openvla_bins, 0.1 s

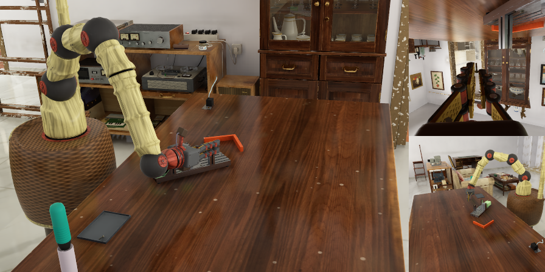R 29 35 1646, 64 -17 75, -77 -22 60, 6. Base. Camera 809, -4 -92 -39

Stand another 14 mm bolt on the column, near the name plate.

128 129 133 128 128 128 7 128 128 128
